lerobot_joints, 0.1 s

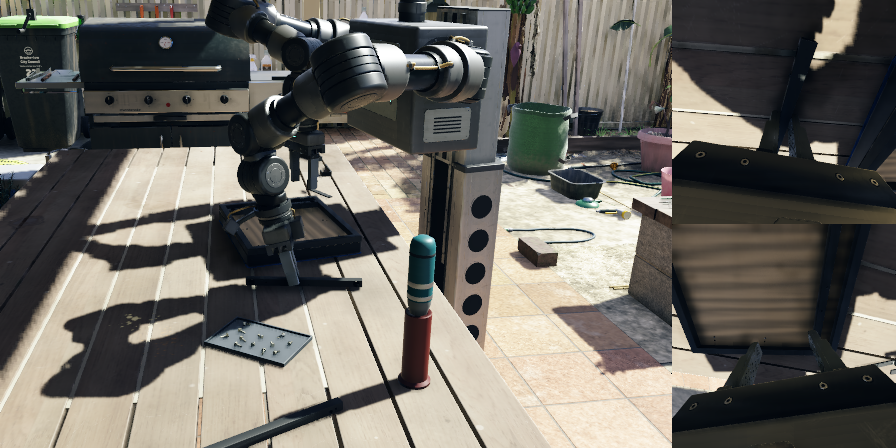R joints 106 -6 -103 127 -68 5 29, 315 1 119, -1 0 -100, 22 -97 0, 66. L joints 99 33 -125 105 -69 10 -44, 445 306 22, -23 10 -97, -38 -92 0, 14. Torso joints 663. Base. Camera 804 1387 543, -36 -87 -34, -93 38 2
{"right_j1.pos": 106.4, "right_j2.pos": -6.3, "right_j3.pos": -102.8, "right_j4.pos": 127.0, "right_j5.pos": -68.3, "right_j6.pos": 4.8, "right_j7.pos": 29.5, "right_grip.pos": 60, "left_j1.pos": 98.7, "left_j2.pos": 33.4, "left_j3.pos": -125.1, "left_j4.pos": 104.7, "left_j5.pos": -69.1, "left_j6.pos": 10.3, "left_j7.pos": -44.3, "left_grip.pos": 12, "t1.pos": 662.6, "forward.pos": 0.0, "left.pos": 0.0, "turn_left.pos": 0.0}

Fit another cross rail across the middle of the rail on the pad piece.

{"right_j1.pos": 106.7, "right_j2.pos": -5.8, "right_j3.pos": -102.2, "right_j4.pos": 127.2, "right_j5.pos": -68.0, "right_j6.pos": 4.5, "right_j7.pos": 30.8, "right_grip.pos": 56, "left_j1.pos": 101.7, "left_j2.pos": 34.0, "left_j3.pos": -124.0, "left_j4.pos": 106.7, "left_j5.pos": -71.1, "left_j6.pos": 12.5, "left_j7.pos": -43.4, "left_grip.pos": 0, "t1.pos": 662.8, "forward.pos": 0.0, "left.pos": 0.0, "turn_left.pos": 0.0}
